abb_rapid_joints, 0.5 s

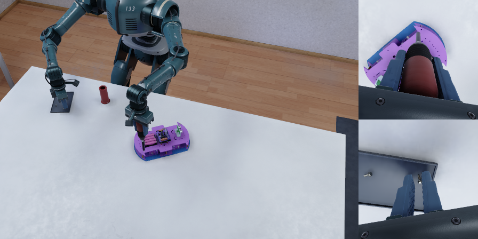R joints 62 20 -68 75 62 -94 -94, 528 -105 32, 0 0 -100, 60 80 0, 12. L joints 92 41 -84 48 86 -96 1, 593 407 192, -1 1 -100, -9 -100 -1, 35. Torso joints 344. Base. Camera 1404 1029 1378, -59 -32 -74, -48 88 0
T_ROB_R: MoveAbsJ [62.5,20.4,-67.7,75.2,62.2,-94.0,-94.2], vmax, fine, tool0;
T_ROB_R: g_MoveTo 12.3;
T_ROB_L: MoveAbsJ [92.1,41.3,-84.4,47.8,86.3,-96.4,1.2], vmax, fine, tool0;
T_ROB_L: g_MoveTo 35.4;
Set_torso [343.9];
Set_base [0.0,0.0,0.0];

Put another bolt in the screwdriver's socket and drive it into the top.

T_ROB_R: MoveAbsJ [60.5,19.6,-66.7,74.7,60.1,-93.5,-82.6], vmax, fine, tool0;
T_ROB_R: g_MoveTo 9.3;
T_ROB_L: MoveAbsJ [92.2,41.4,-84.4,48.0,86.3,-96.5,1.3], vmax, fine, tool0;
T_ROB_L: g_MoveTo 0.1;
Set_base [0.0,0.1,0.0];
